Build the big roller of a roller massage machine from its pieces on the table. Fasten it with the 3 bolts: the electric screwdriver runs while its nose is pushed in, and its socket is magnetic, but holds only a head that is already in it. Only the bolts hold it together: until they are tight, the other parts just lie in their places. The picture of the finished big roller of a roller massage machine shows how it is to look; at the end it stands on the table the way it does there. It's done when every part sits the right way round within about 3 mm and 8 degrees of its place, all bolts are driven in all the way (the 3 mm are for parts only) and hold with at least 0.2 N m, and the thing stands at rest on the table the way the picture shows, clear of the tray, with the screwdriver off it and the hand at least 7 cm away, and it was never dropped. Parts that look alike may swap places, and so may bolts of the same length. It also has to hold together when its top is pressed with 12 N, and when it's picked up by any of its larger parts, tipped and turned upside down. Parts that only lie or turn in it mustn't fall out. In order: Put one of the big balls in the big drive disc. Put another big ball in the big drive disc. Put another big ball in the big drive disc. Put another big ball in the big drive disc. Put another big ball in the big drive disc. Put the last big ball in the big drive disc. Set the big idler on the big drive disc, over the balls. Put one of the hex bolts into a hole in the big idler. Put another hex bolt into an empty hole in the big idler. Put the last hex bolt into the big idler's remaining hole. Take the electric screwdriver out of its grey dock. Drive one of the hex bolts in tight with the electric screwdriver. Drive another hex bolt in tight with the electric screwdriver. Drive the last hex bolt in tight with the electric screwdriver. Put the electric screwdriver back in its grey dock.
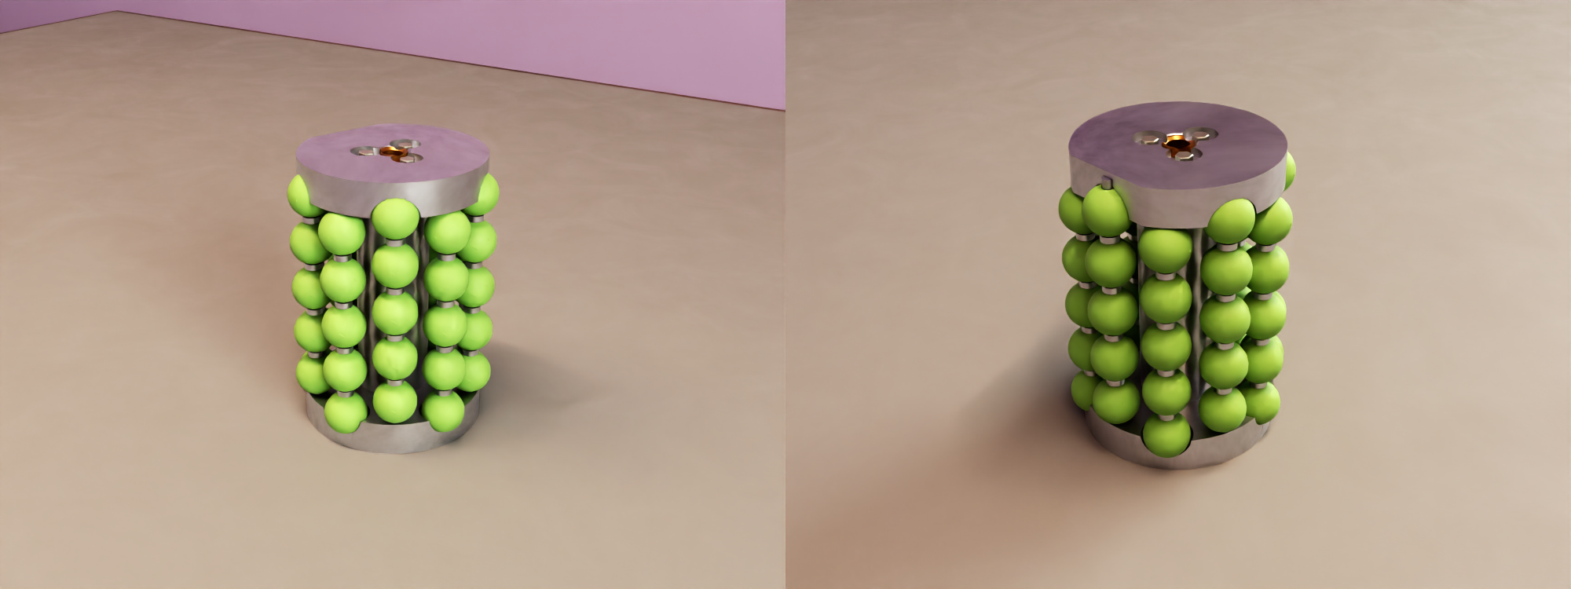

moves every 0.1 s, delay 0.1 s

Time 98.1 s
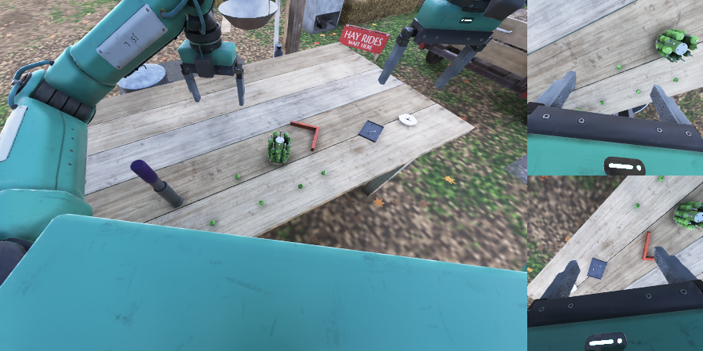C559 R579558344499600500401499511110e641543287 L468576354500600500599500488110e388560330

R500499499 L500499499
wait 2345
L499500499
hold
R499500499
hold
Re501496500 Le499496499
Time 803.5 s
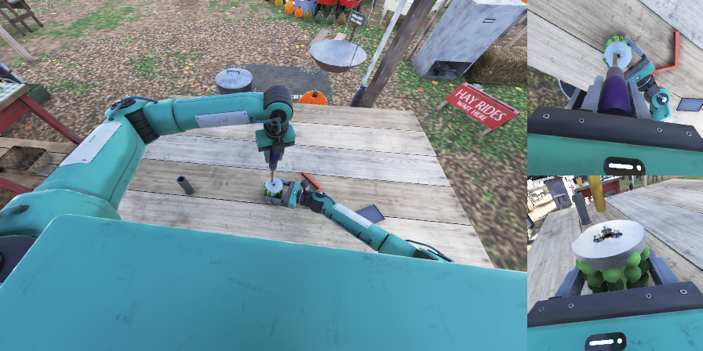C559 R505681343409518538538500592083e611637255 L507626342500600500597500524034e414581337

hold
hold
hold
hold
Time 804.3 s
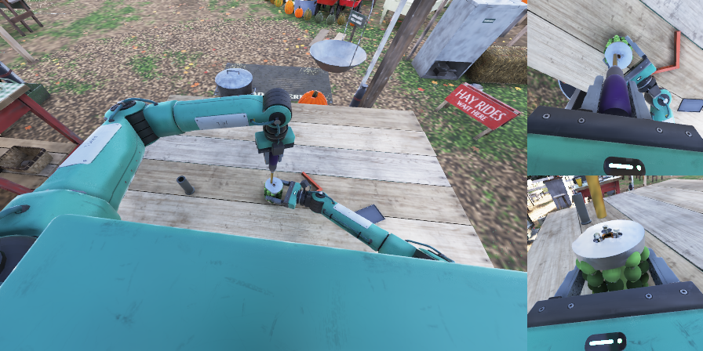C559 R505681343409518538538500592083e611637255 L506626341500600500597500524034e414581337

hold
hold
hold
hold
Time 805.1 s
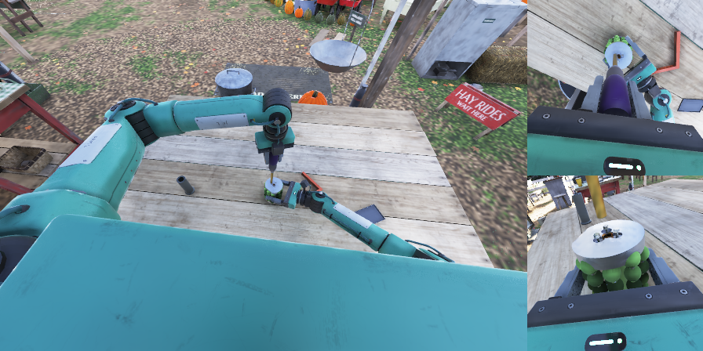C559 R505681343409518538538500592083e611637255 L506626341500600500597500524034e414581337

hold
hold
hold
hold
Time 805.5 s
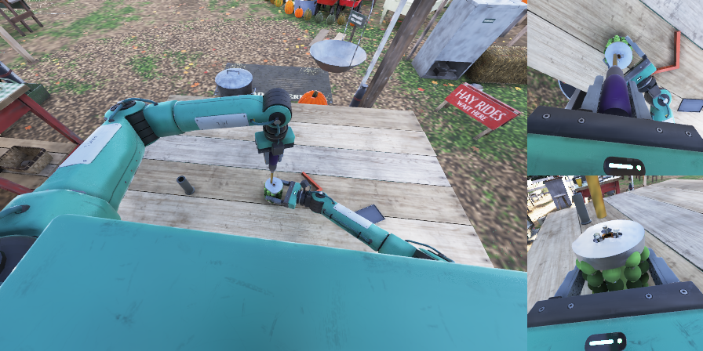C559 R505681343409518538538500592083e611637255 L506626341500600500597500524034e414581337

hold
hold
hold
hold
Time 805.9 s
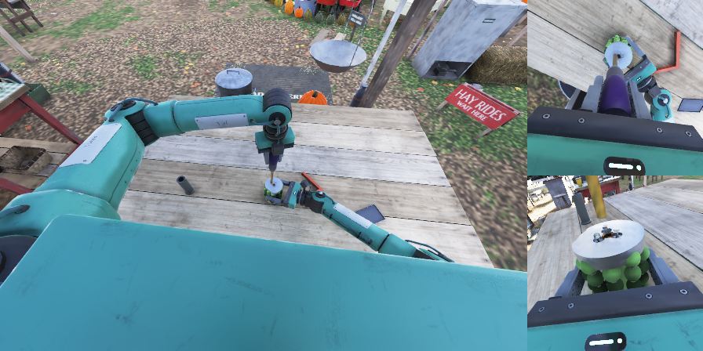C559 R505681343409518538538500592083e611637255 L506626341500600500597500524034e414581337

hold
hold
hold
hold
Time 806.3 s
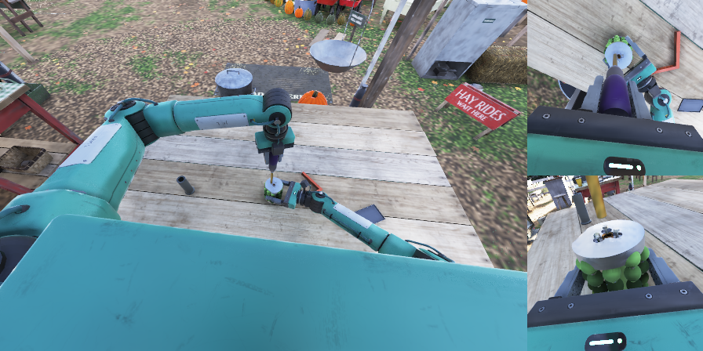C559 R505681343409518538538500592083e611637255 L506626341500600500597500524034e414581337

hold
hold
hold
hold
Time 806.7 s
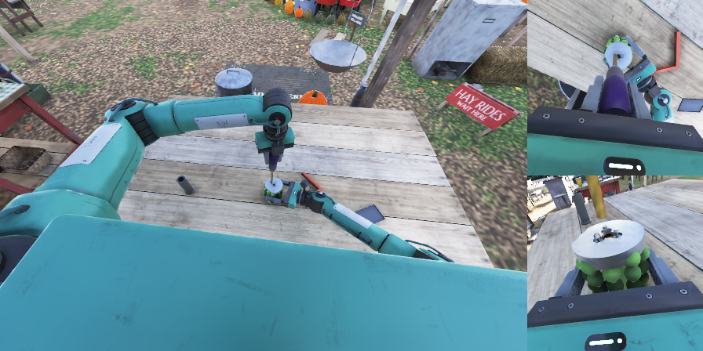C559 R505681343409518538538500592083e611637255 L506626341500600500597500524034e414581337

hold
hold
hold
hold
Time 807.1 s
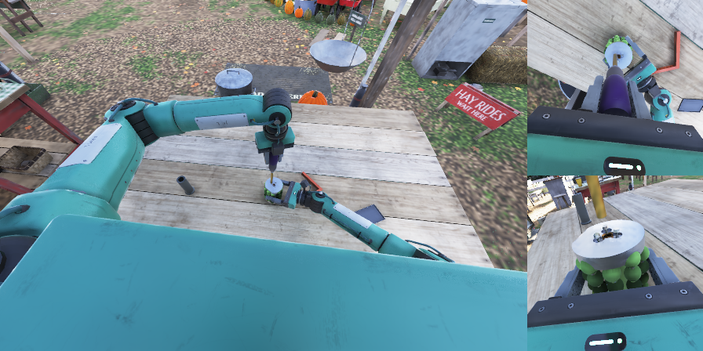C559 R505681343409518538538500592083e611637255 L506626341500600500597500524034e414581337

hold
hold
hold
L500500499
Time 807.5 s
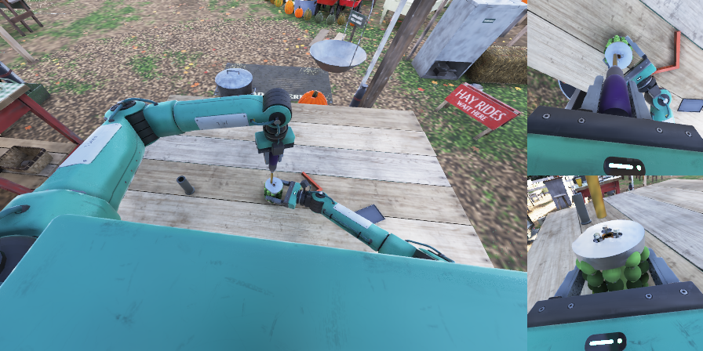C559 R505681343409518538538500592083e611637255 L506626341500600500597500524034e414581337

L501501499
L501502499
L500502499
L500502499
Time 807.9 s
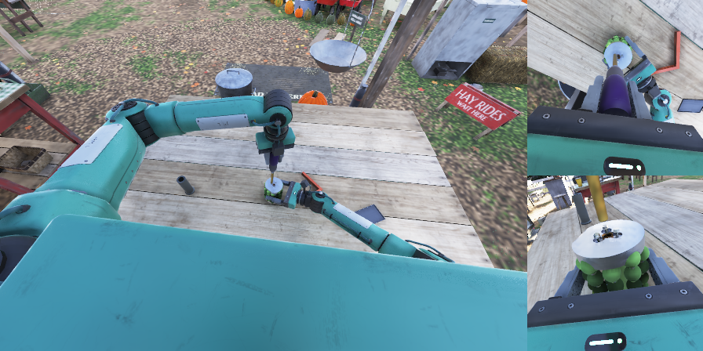C559 R505681343409517538538500592083e611637255 L507628342500600500597500524034e414582337

L499502499
L499502498
L499502498
L500503499
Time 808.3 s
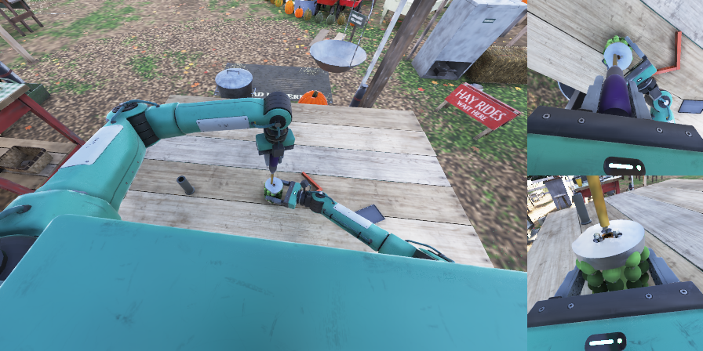C559 R505681343409518538538500592083e611637255 L507629342500600500597500524034e414582336

hold
hold
L499502498
L499503499
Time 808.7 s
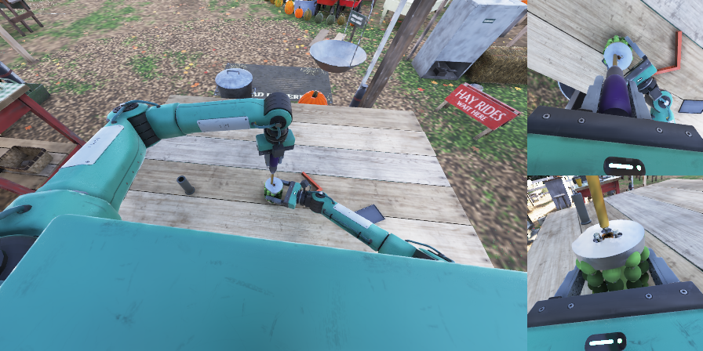C559 R505681343409518538538501592083e611637255 L507629342500600500597500524034e414582337

hold
hold
hold
L499502498
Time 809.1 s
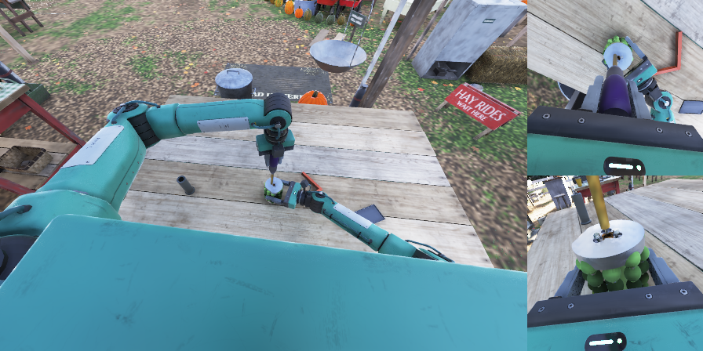C559 R505681343409518538539500592083e611637255 L507630342500600500597500524034e414583337

L499503498
hold
hold
L500503499
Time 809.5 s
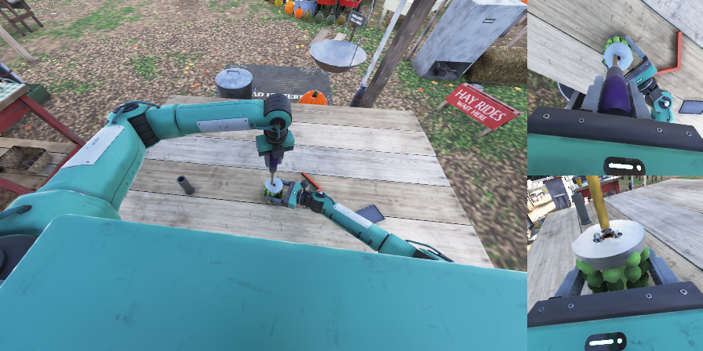C558 R505681343409518538539500592083e611637256 L507630342500600501597500524034e414583337

hold
hold
hold
L499503499
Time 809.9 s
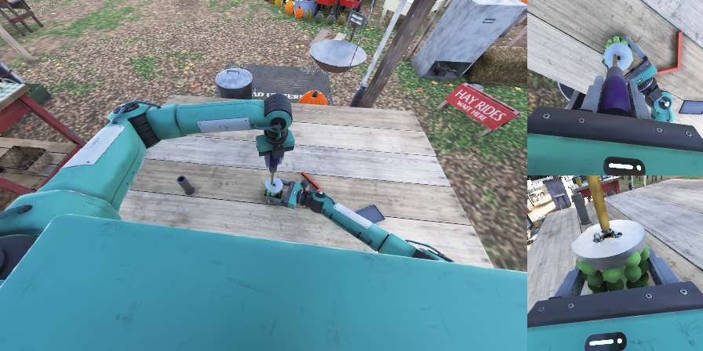C558 R505681343409518538539500592083e611637256 L507630342500600500597500524034e415583337

hold
hold
hold
L499503499
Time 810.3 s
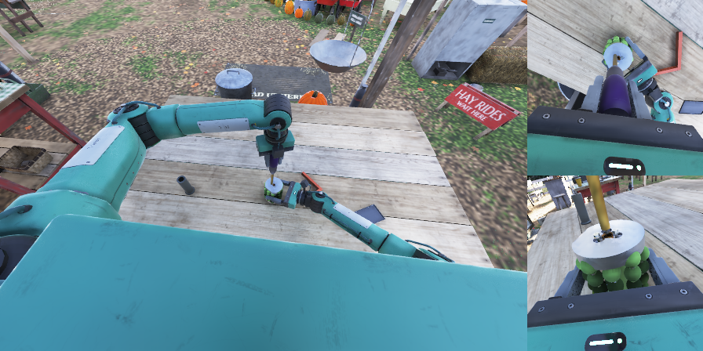C558 R505681343409518538539500592083e611637256 L507630342500600500597500524034e414583337

hold
hold
L499503498
hold
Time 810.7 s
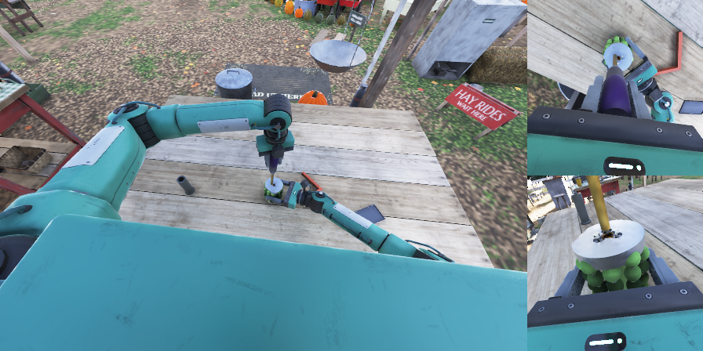C558 R505681343409518538539500592083e611637255 L507631342500600500597500524034e414583336

hold
L499503499
hold
hold
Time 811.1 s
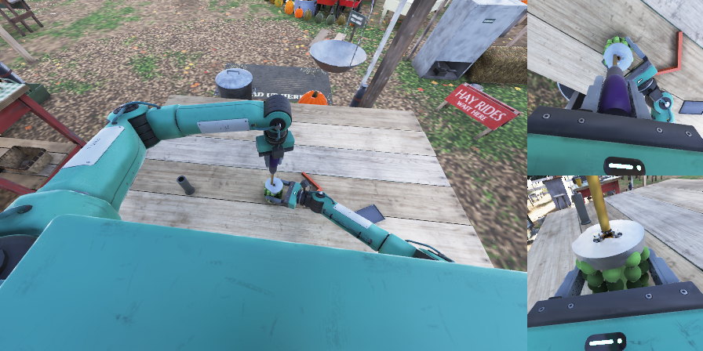C558 R505681343409518538539500592083e611637255 L507631342500600500597500524034e414583336

L499503499
hold
hold
L499504498
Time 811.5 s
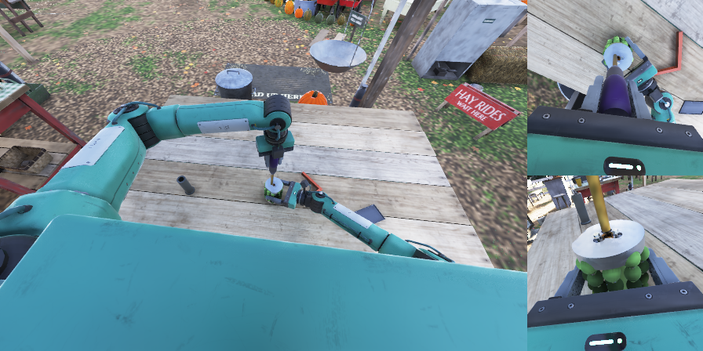C558 R505681343409518538539500592083e611637256 L507631342500600500597500524034e414583336

hold
L499503499
hold
hold
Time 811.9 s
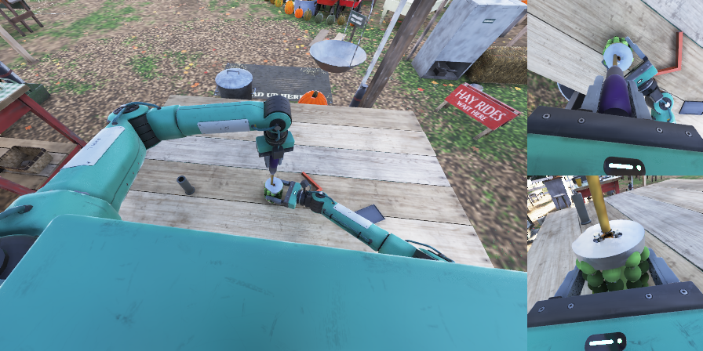C558 R505681343409518538539500592083e611637256 L507631342500600500597500524034e414583336

hold
L499503498
hold
hold
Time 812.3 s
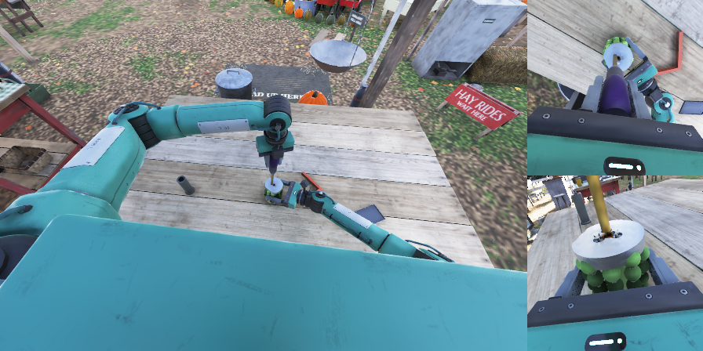C558 R505681343409518538539500592083e611637255 L507631342500600500597500524034e414583336

L499504499
hold
L499503499
hold
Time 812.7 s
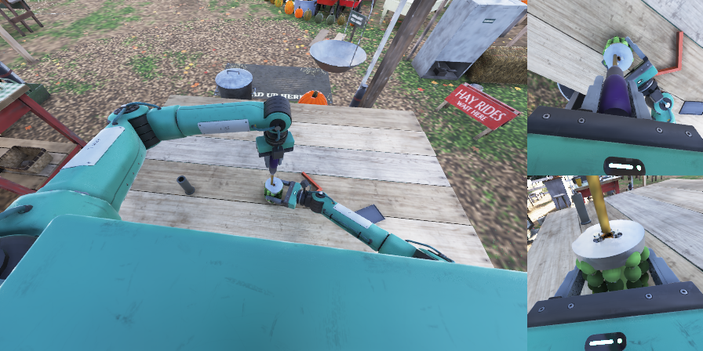C558 R505681343409518538539500592083e611637256 L507631342500600500597500524034e414583336

hold
hold
L499504499
hold
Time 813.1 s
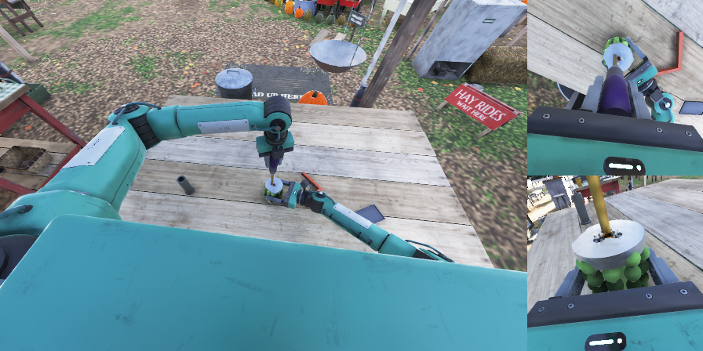C558 R505681343409518538539500592083e611637256 L507631342500600500597500524034e414584336

hold
hold
hold
hold
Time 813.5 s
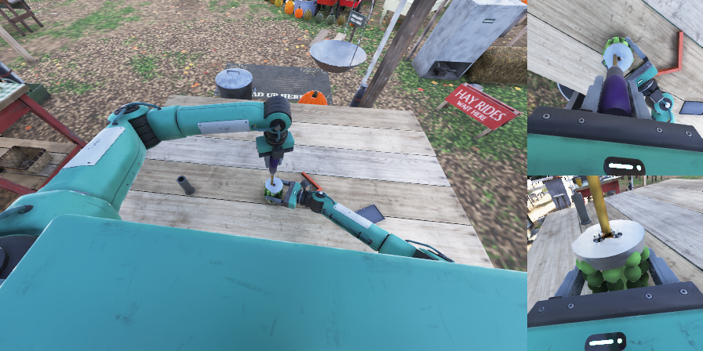C558 R505681343409518538539500592083e611637256 L507632342500600500597500524034e414584336

Le499477506
hold
hold
L499503498
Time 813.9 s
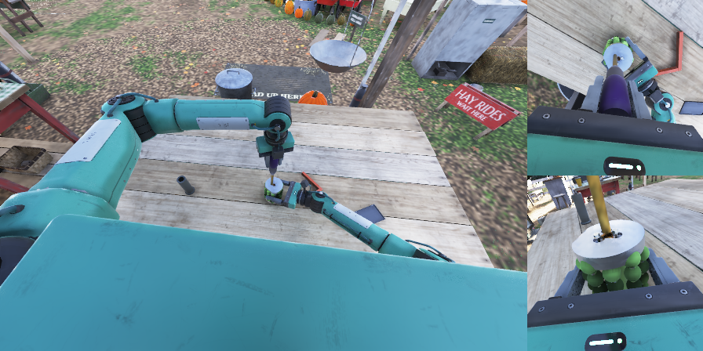C558 R505681343409518538539500592083e611637256 L507632342500600500597500525034e414577338

hold
L499503499
L499504499
hold
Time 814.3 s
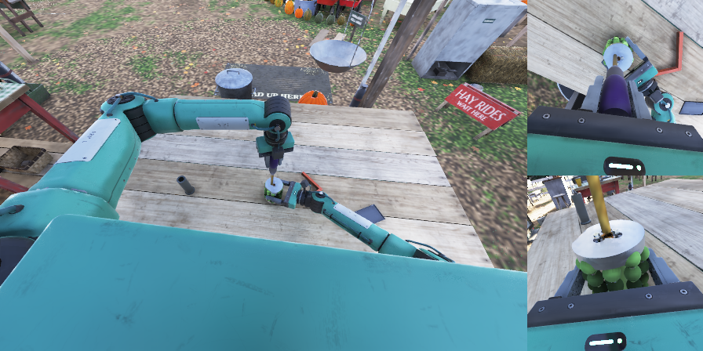C558 R505681343409518538539500592083e611637255 L507632342500600500597500524034e414577338

L499503498
hold
hold
L499503499
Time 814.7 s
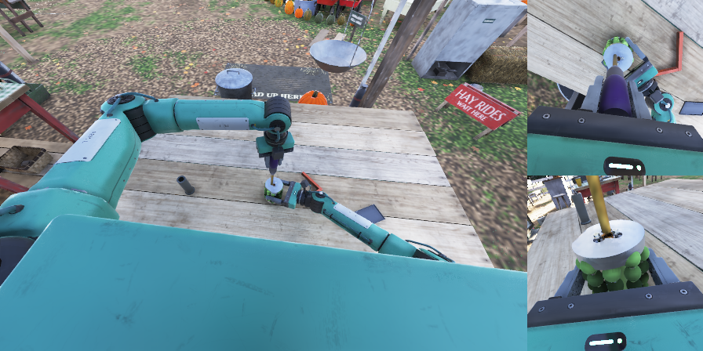C558 R505681343409518538539500592083e611637255 L507632342500600501597500524034e414577338

hold
hold
hold
hold
hold
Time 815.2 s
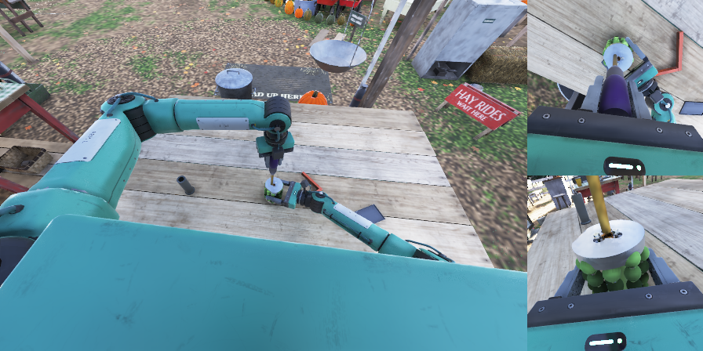C558 R505681343409518538539500592083e611637256 L507632342500600500597500524034e414577338

hold
hold
hold
hold
hold
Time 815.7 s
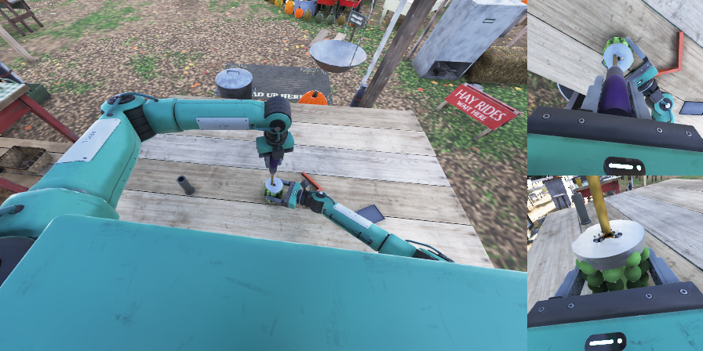C558 R505681343409518538539500592083e611637256 L507632342500600500597500524034e414577338

hold
hold
hold
hold
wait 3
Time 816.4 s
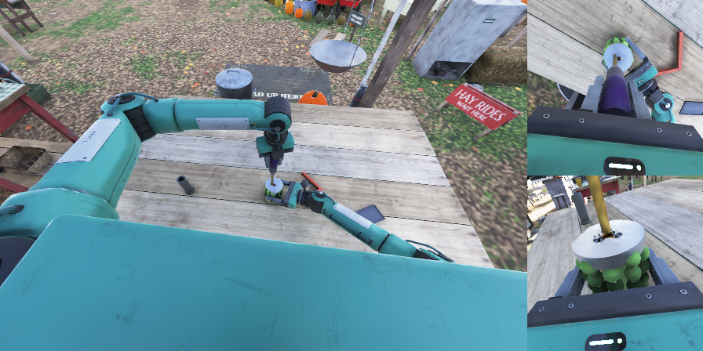C558 R505681343409518538539500592083e611637256 L507632342500600500597500524034e414577338

hold
hold
hold
hold
hold
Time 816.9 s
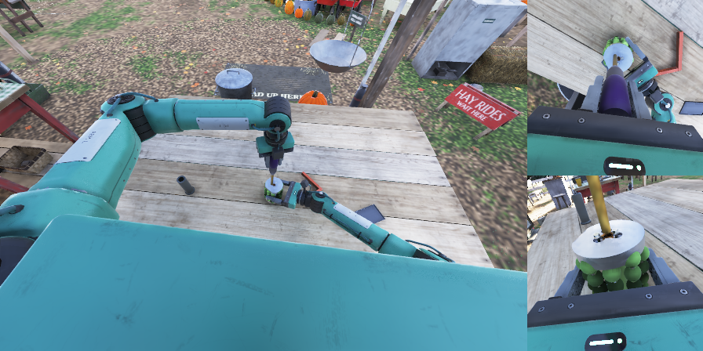C558 R505681343409518538539500592083e611637256 L507632342500600500597500524034e414577338

hold
hold
hold
hold
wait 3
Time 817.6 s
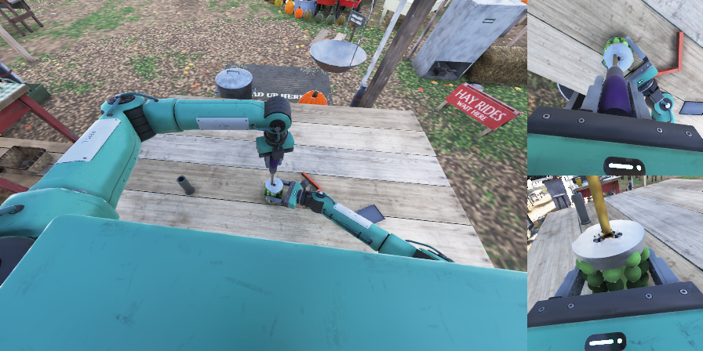C558 R505681343409518538539500592083e611637256 L507632342500600500597500524034e414577338

hold
hold
hold
hold
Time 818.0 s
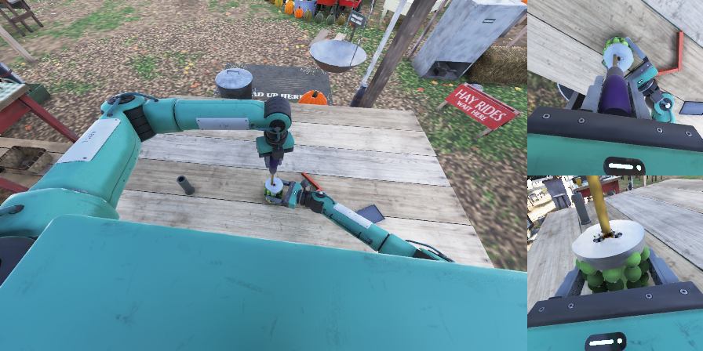C558 R505681343409518538539500592083e611637256 L507632342500600500597500524034e414577338

hold
hold
hold
hold
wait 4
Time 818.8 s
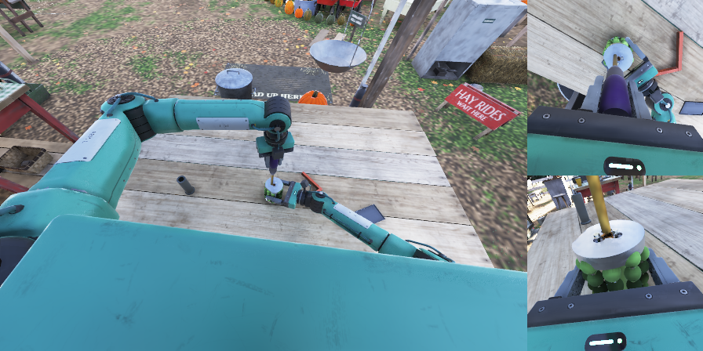C558 R505681343409518538539500592083e611637256 L507632342500600500597500524034e414577338

hold
hold
hold
hold
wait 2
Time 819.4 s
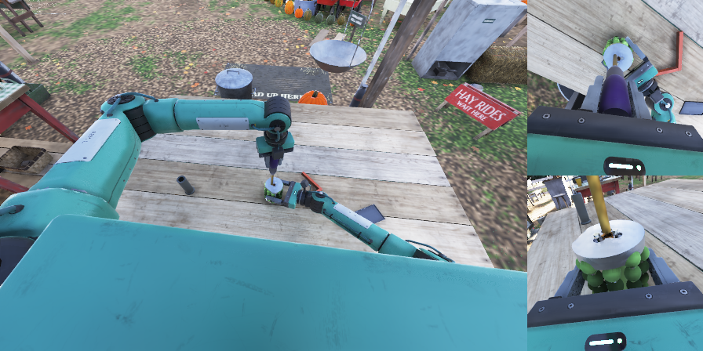C558 R505681343409518538539500592083e611637256 L507632342500600500597500524034e414577338

hold
hold
hold
hold
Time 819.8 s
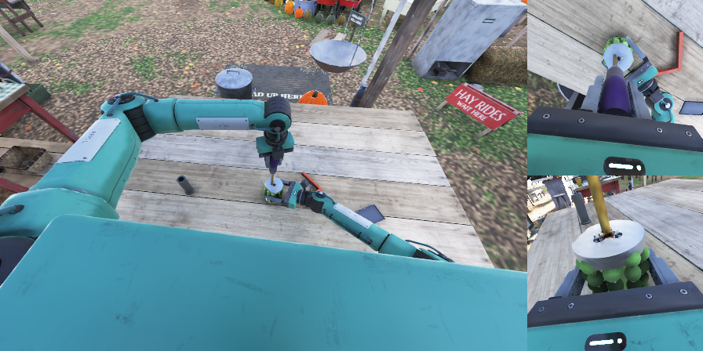C558 R505681343409518538539500592083e611637256 L507632342500600500597500524034e414577338

hold
L499500499
L499496499
L499492499
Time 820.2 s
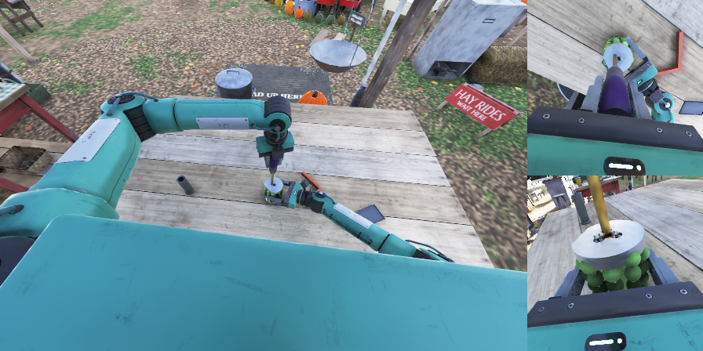C559 R505681343409518538538500592083e611637255 L507631342500600500597500524034e414577338

L499489499
L502487500
L507491500
L510496501
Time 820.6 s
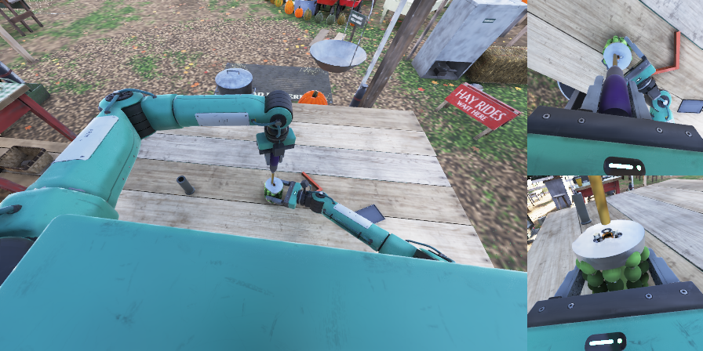C559 R505681343409518538538500592083e612637255 L508628342500600500597500524034e415575339

L510498501
L506499500
hold
hold
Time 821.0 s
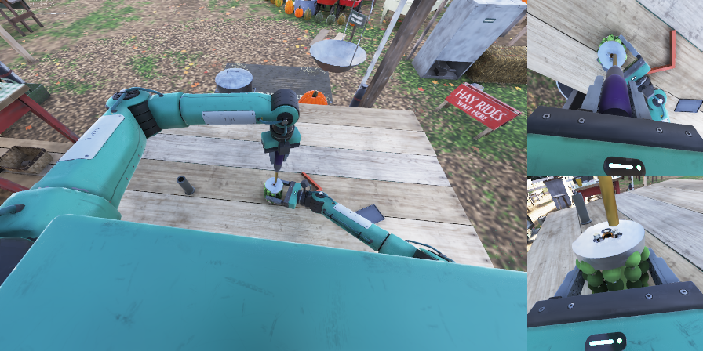C559 R505681343409518538538500592083e611637255 L511628343500600500597500524034e418575339

hold
hold
hold
hold
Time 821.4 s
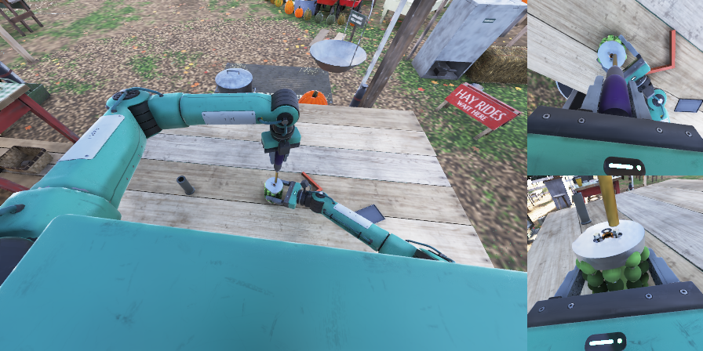C559 R505681343409518538538500592083e611637255 L511628343500600500597500524034e418575339

hold
hold
hold
hold
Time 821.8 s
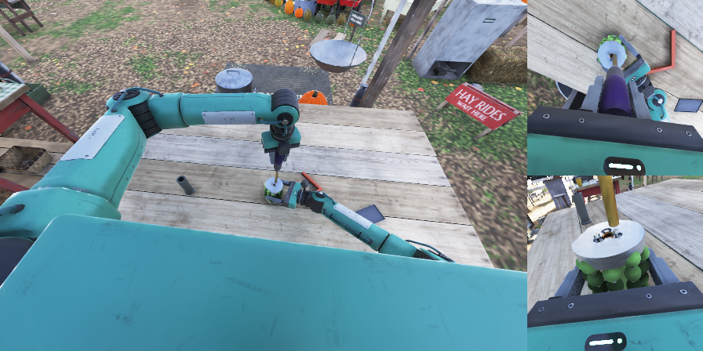C559 R505681343409518538538500592083e611637255 L511628343500600500597500524034e418575339

hold
hold
hold
hold
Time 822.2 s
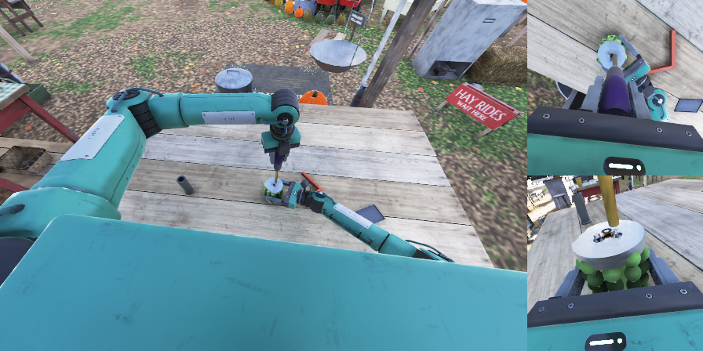C559 R505681343409518538538500592083e611637255 L511628343500600500597500524034e418575339

hold
hold
hold
hold
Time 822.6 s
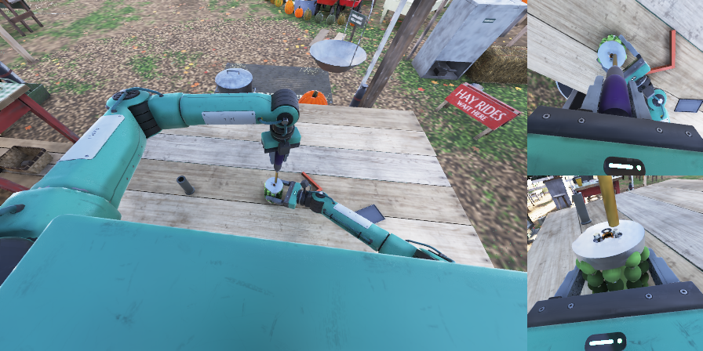C559 R505681343409518538538500592083e611637255 L511628343500600500597500524034e418575339

hold
hold
hold
hold
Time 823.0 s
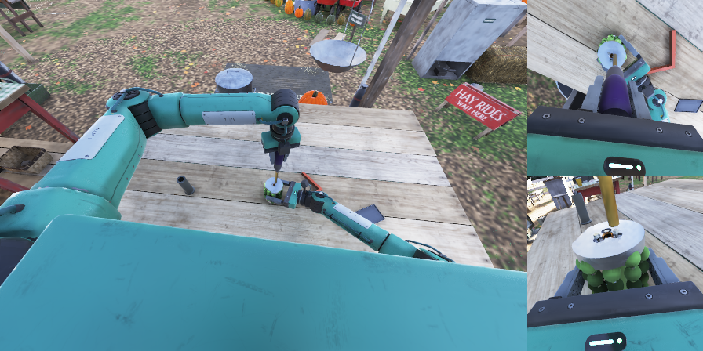C559 R505681343409518538538500592083e611637255 L511628343500600500597500524034e418575339

hold
hold
hold
hold
